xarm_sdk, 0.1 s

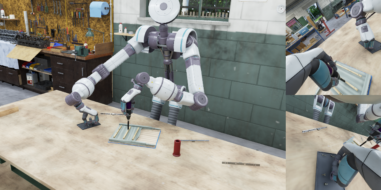R 708 -209 763, 0 0 -100, -70 72 0, 0, tips 24 49 133, 28 65 135, 9 54 86. L 643 81 923, -3 1 -100, -98 21 3, 23, tips 21 -31 152, 33 -73 154, 7 -74 154. Base. Camera 1916 1053 1608, -78 -53 -33, -56 82 3
right.set_servo_cartesian([707.8, -208.5, 763.0, -179.9, 0.0, -135.6])
right.set_gripper_position(0)
right.move_thumb(23.7, 49.3, 132.7)
right.move_index(27.8, 65.4, 134.8)
right.move_middle(8.7, 53.8, 85.6)
left.set_servo_cartesian([643.4, 81.1, 923.0, 178.3, 0.1, -101.9])
left.set_gripper_position(164)
left.move_thumb(21.2, -30.5, 152.4)
left.move_index(33.5, -73.4, 154.1)
left.move_middle(7.1, -74.4, 154.3)
base.move(0.0, 0.0, 0.0)

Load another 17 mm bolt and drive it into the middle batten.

right.set_servo_cartesian([707.8, -208.6, 766.0, -179.8, -0.1, -135.6])
right.set_gripper_position(2)
right.move_thumb(24.0, 51.0, 131.6)
right.move_index(28.0, 63.2, 133.7)
right.move_middle(8.7, 54.0, 83.8)
left.set_servo_cartesian([643.7, 79.7, 927.0, 178.3, 0.1, -101.9])
left.set_gripper_position(60)
left.move_thumb(23.2, -66.5, 139.4)
left.move_index(31.1, -59.4, 149.0)
left.move_middle(7.1, -55.0, 144.6)
base.move(0.1, 0.1, 0.0)
